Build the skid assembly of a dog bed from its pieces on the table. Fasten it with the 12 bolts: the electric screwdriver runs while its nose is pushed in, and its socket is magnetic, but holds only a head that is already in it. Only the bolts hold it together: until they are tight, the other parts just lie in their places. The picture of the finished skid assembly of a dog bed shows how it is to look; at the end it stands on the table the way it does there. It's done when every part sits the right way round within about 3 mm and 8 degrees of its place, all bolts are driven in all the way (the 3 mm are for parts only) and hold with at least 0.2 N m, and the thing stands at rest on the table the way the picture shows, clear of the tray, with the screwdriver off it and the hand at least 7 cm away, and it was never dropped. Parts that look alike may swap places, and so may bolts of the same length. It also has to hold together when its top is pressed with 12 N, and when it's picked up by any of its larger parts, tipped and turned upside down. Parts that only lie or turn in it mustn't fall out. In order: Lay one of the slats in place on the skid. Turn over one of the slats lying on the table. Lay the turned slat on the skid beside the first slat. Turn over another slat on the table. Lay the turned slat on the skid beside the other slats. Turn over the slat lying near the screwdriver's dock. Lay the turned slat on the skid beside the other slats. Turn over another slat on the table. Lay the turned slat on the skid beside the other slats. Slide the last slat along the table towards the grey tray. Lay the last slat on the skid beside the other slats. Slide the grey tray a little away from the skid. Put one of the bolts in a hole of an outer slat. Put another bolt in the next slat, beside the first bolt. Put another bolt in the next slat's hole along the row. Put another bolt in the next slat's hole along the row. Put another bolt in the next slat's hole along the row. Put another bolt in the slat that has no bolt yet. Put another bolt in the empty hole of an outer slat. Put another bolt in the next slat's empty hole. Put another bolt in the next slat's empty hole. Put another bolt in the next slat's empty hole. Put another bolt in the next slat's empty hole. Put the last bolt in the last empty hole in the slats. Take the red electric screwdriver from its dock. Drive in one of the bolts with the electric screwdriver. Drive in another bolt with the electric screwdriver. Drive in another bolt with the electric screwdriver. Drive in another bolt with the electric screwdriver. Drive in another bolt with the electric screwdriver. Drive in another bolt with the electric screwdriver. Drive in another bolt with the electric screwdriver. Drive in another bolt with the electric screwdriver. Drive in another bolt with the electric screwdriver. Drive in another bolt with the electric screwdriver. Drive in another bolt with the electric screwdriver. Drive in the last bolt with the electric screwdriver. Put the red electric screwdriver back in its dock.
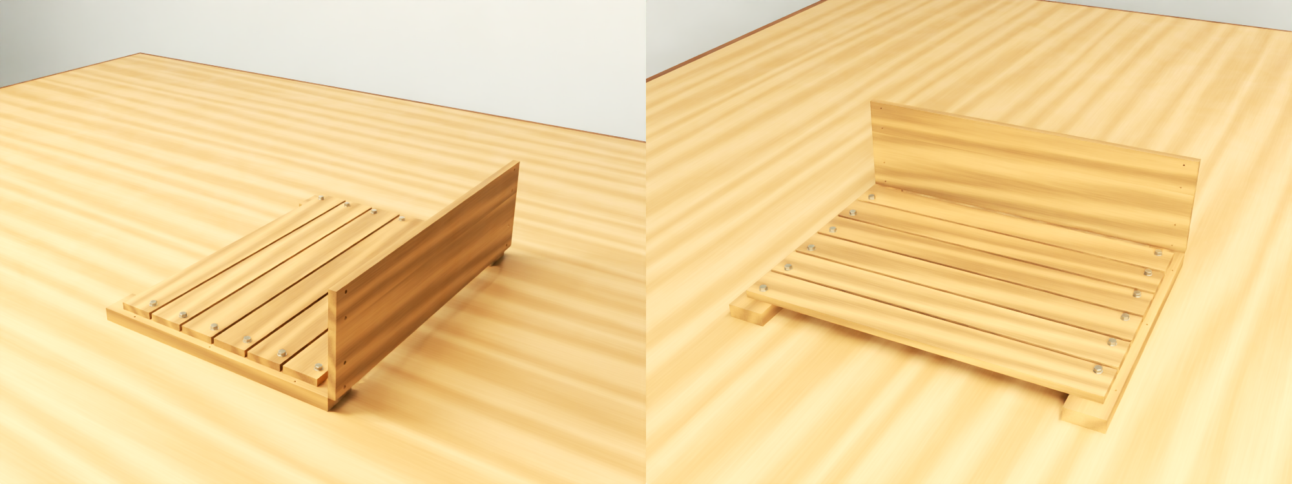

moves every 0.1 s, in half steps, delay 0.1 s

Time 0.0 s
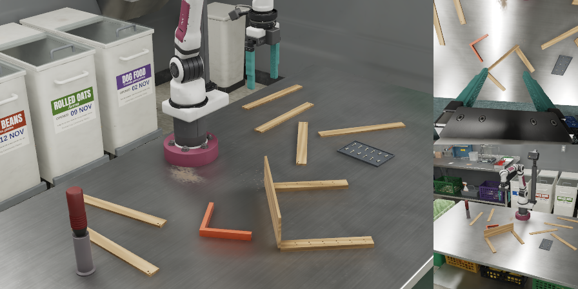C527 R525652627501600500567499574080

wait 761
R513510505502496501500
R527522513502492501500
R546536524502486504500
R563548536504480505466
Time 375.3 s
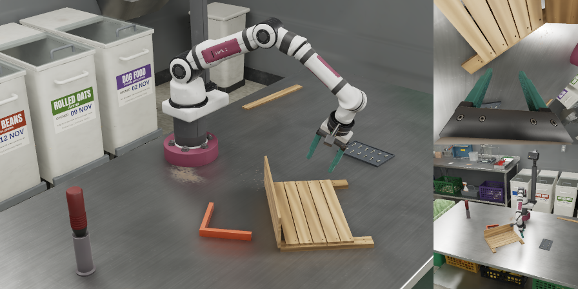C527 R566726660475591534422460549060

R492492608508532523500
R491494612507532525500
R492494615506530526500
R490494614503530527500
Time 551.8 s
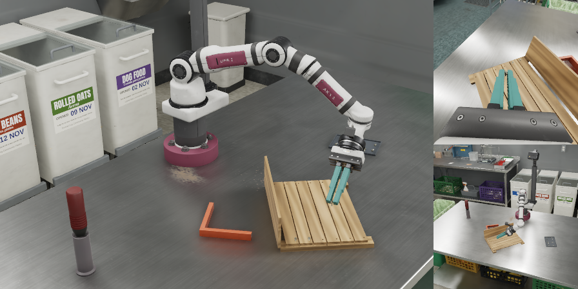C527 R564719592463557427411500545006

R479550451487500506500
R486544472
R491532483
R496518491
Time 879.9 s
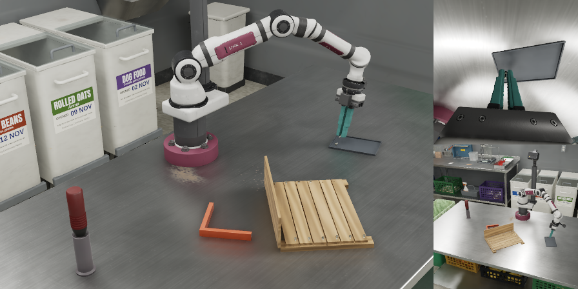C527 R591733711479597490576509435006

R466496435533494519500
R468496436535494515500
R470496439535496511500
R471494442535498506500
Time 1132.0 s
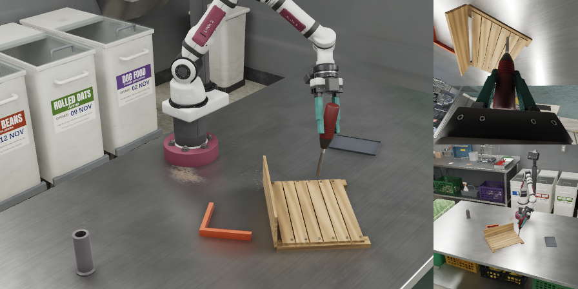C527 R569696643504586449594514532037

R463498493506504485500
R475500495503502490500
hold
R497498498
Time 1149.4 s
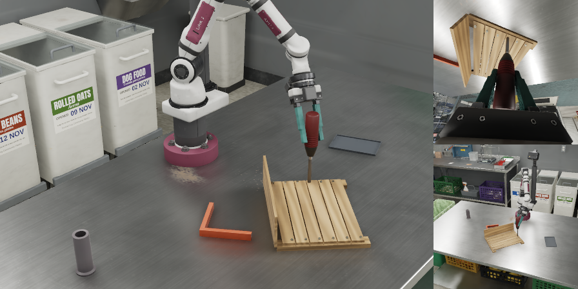C527 R560701642514587453596501530037

R522502506496500511500
R530504508495500518500
R536506509493498521500
R538508510492498523500
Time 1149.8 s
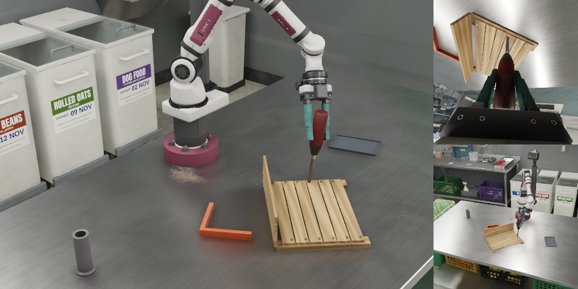C527 R565701643501586449595516528037

R536510509492498523500
R534510510493498521500
R530510508493498517500
R524506507496498511500
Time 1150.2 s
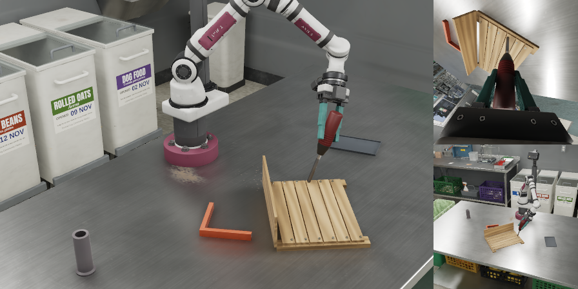C527 R571703645483581444589537527037

R516498504497498505500
R511492501
R500482500501500494500
R485476498505500487500
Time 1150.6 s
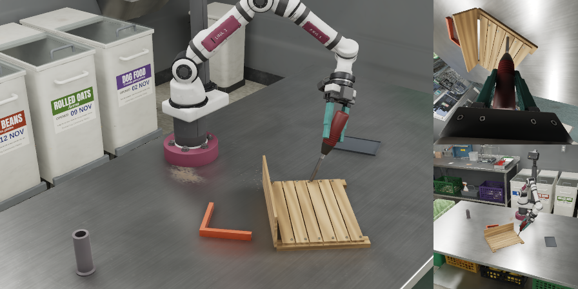C527 R574703646481579442587541527037

R466474495506502481500
R448474491508504474500
R436478487510506471500
R430482486510506471500
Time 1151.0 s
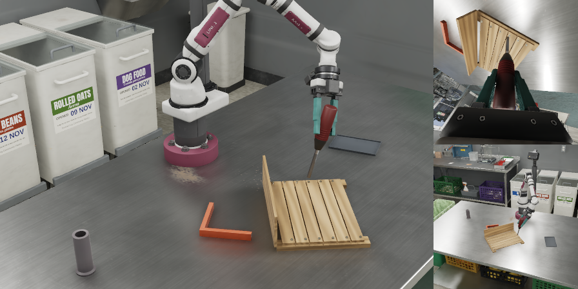C527 R568698645492584446592527528036

R435492489509506473500
R446496490507506476500
R460498493504504484500
R475500495503502490500
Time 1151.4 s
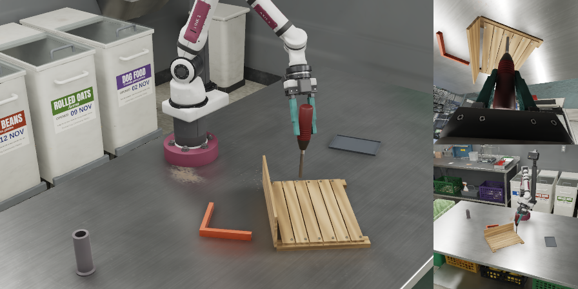C527 R554696642509587451597503525037

R488498498
R496498500501500498500
hold
R500498500
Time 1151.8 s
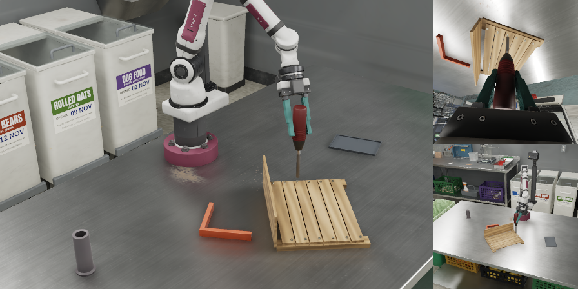C527 R552696641512587452597500525037

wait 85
R500500500
R499502502
R499504502
R499504502
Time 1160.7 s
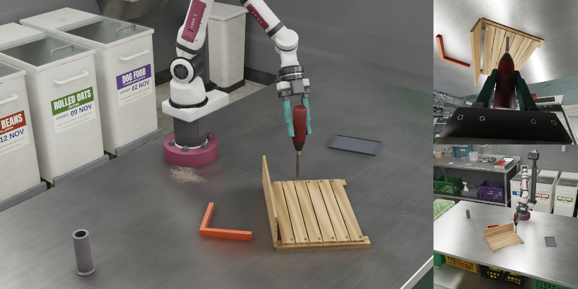C527 R552697641512587452597500525037

R499506502
R500506500
R500506500
R500506500
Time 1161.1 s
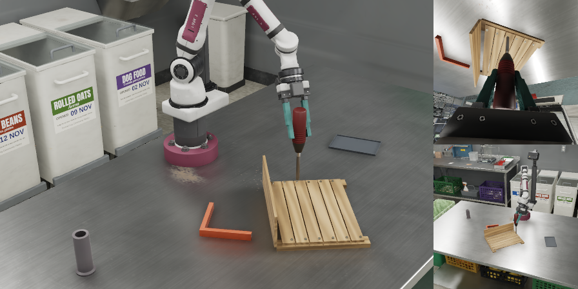C527 R552698641512587452597500525037

R499506502
R499506502
R500510500
R500512500
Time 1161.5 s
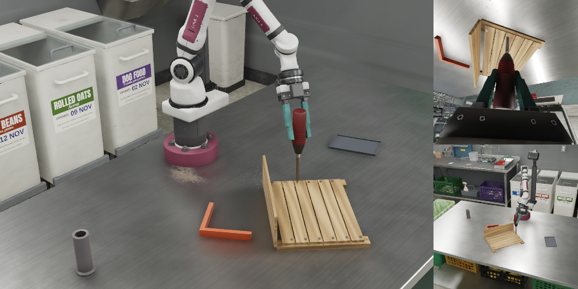C527 R551699641512587452597500525037

R499512502
R499512502
hold
hold
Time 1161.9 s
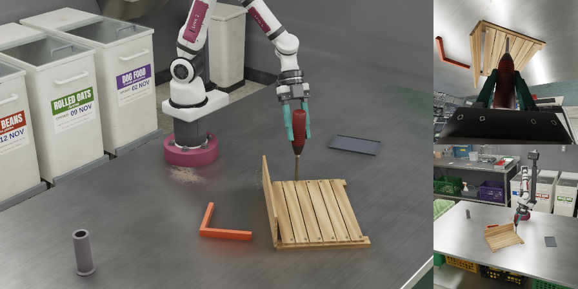C527 R551700642511587452597501525037

R501510498
hold
hold
hold
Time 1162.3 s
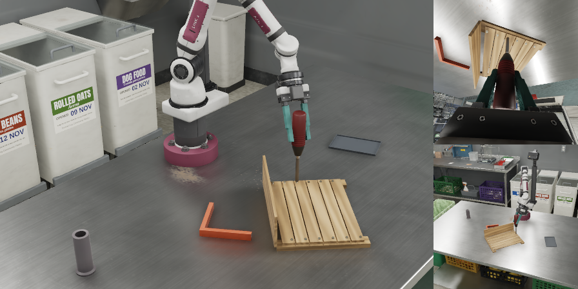C527 R551700642512587452597501525037

hold
R500508500
hold
hold
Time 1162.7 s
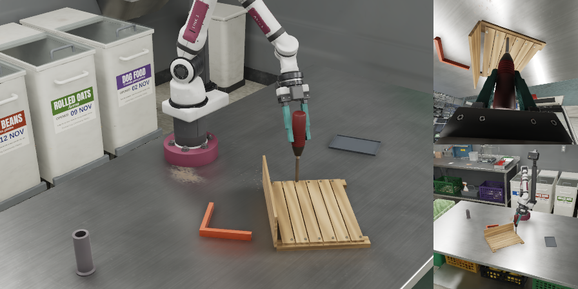C527 R551701642512587452597500525037

hold
hold
R501508498
hold
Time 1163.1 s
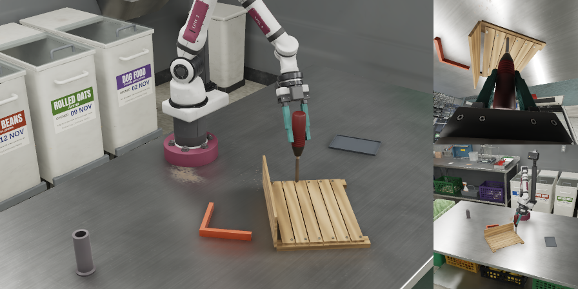C527 R551701642512587452597500525037

hold
hold
hold
hold
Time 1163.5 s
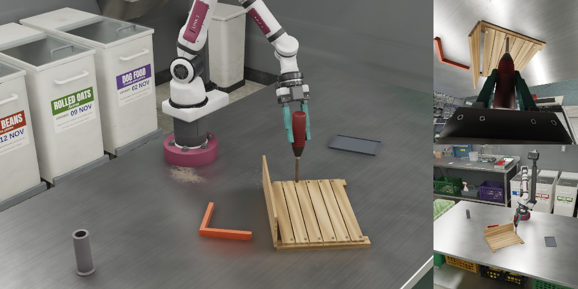C527 R551701642512587452597501525037

hold
R500508500
hold
hold
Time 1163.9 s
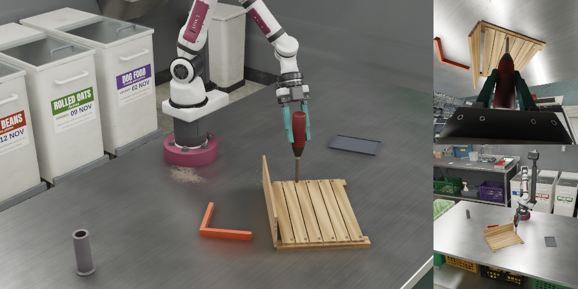C527 R551701642512587452597500525037

hold
hold
R501508498
hold
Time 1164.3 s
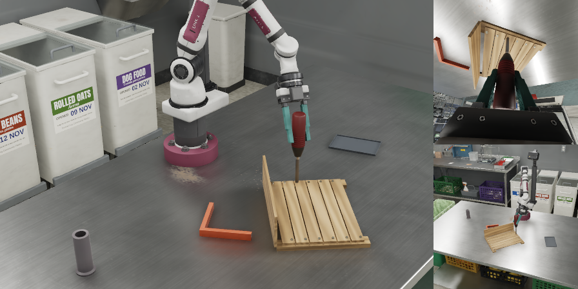C527 R551701642512587452597500525037

hold
hold
hold
hold
